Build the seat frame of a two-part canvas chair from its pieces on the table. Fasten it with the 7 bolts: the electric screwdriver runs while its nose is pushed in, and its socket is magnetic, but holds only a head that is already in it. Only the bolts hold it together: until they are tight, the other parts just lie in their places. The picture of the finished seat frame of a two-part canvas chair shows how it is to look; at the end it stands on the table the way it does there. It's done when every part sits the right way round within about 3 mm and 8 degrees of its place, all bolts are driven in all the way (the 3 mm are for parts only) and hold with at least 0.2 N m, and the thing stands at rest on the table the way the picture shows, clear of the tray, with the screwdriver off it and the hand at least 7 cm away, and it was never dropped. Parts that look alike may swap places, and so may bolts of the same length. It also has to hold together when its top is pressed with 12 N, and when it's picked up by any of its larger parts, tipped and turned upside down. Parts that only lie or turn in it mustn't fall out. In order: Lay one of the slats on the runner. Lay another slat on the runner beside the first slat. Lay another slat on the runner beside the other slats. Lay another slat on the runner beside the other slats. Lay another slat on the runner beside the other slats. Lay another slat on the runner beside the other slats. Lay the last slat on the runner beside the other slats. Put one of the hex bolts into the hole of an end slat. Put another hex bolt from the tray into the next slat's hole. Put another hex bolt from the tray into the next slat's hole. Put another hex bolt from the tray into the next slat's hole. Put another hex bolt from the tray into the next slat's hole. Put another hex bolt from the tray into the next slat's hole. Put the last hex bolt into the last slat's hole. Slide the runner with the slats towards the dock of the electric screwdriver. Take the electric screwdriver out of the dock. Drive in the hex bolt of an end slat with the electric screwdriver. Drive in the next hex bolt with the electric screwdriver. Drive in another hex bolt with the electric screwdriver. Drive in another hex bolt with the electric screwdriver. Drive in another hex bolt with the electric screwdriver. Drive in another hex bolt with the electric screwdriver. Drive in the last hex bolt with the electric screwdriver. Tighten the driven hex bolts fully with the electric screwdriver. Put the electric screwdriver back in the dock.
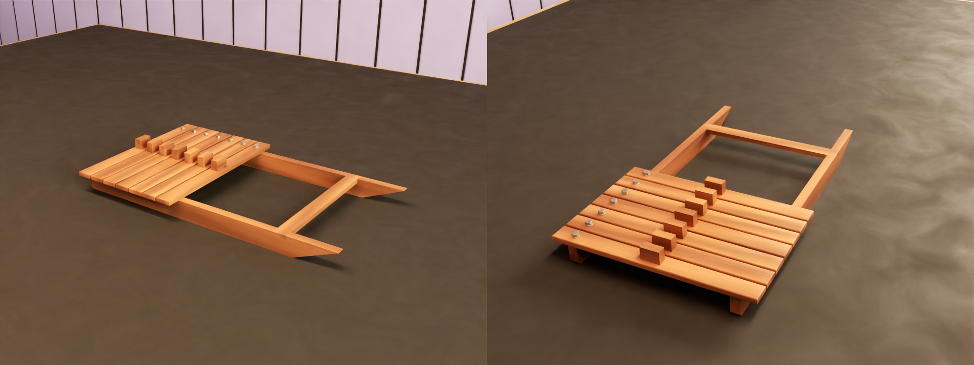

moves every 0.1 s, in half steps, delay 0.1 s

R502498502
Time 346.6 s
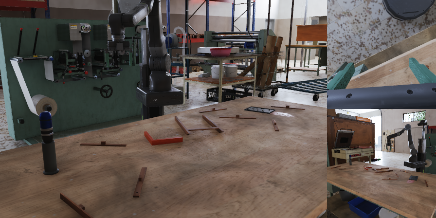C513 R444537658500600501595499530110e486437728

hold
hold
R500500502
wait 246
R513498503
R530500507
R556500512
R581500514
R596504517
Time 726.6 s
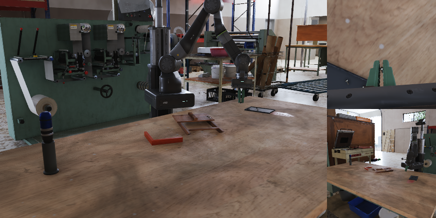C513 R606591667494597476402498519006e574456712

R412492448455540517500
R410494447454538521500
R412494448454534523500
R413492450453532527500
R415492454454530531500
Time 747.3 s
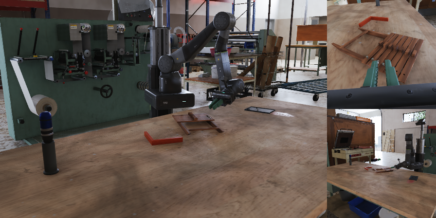C513 R564588633435540436430500571014e586480687

R560482546544476461496
R563486549545472463500
R565488551546468467500
R565490553547464471506
R564490555548462475500
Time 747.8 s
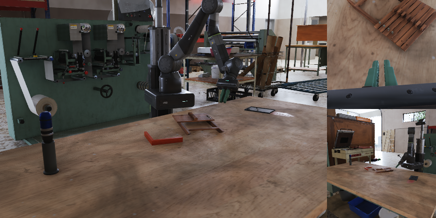C513 R580584646469580449414499551010e570457702

R564494557545458481500
R564496557544454486500
R564498557541450491500
R562500557538446495500
R562504557533442499500
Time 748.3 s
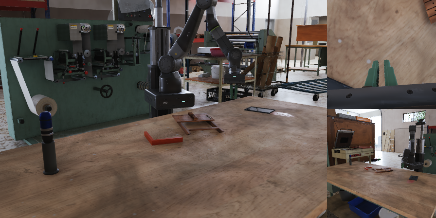C513 R598583661497598479401499511010e564450709

R559508558529440502500
R554508555524440505500
R551510552520438508500
R548514548516436507500
R545516545512436506500
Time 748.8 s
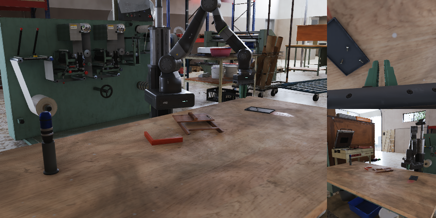C513 R614586675498600501410499456010e570453711

R540516542507438505500
R536520539505446505500
R527524529505458503500
R518524516502470502500
R509522510502482500500
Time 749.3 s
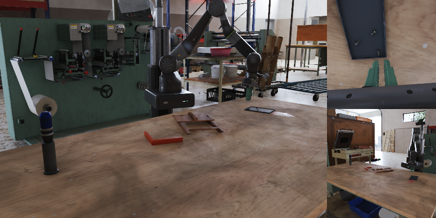C513 R624591684493600505441499419010e580460715

R503518505500492500500
R498514502
R498508500
hold
hold
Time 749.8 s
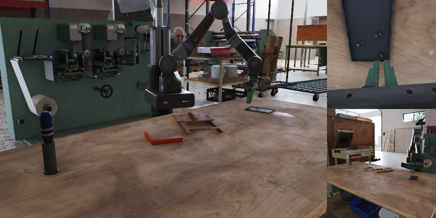C513 R625595685492600504446499416010e583463715

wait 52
R500504500
R503516497
R509526494
R508532492
R506528492
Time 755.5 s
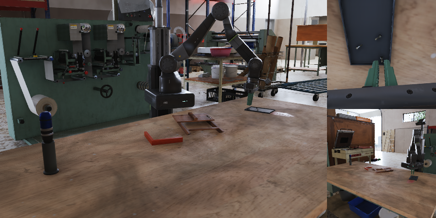C513 R626599685492600504446499416010e586465714

R503522495
R500514500
R498510502
R498506502
hold
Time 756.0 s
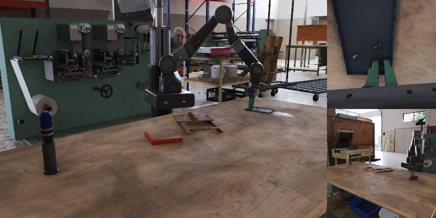C513 R627604684492600504446499416010e589470712

R500500500500500500490
hold
hold
hold
hold
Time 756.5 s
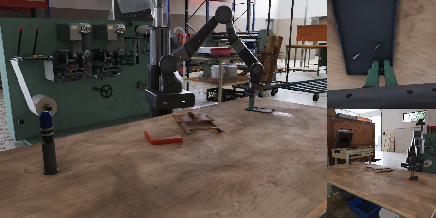C513 R628605684492600504446499416006e590470712

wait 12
R496488501
R496472499500502500500
R488452494500512498500
R477442489500526498500
R463446484497540497500
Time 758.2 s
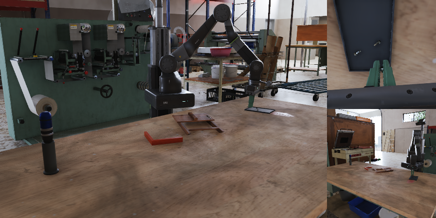C513 R627599683493600504443499418006e586466713

R456458477497552497500
R451470472495560497500
R448476471491562496500
R448478469487560495500
R447480467484558493500
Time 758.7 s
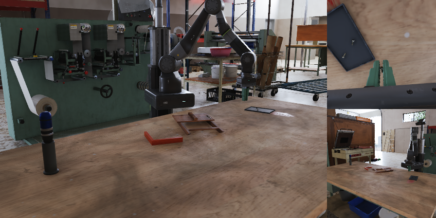C513 R615589677498600502411499454006e574456711

R444482464480558494500
R442484464475558498500
R440488462469554501500
R436490461466552504500
R433492460463550507500
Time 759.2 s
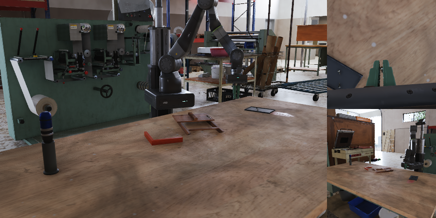C513 R600585667498598482400499505006e565450712

R433496458461548509500
R431500458458544514500
R429500461455540519500
R429500461454536523500
R432502462455534527500
